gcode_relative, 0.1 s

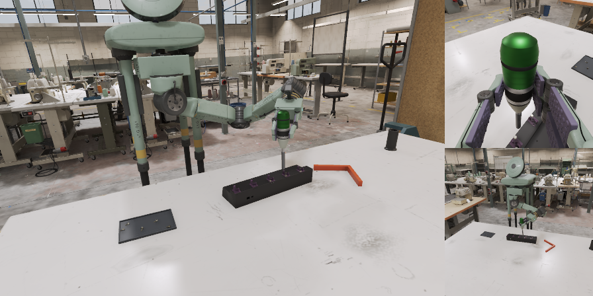R 671 237 210, 65 -65 -39, -71 -70 -1, 37. Base. Camera 1264 -204 429, -87 36 -34, 40 92 -6

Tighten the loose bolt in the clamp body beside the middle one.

G91 G1 X-1.4 Y5.4 Z-0.3 A-1.0 B-0.6 C0.0 S20.3
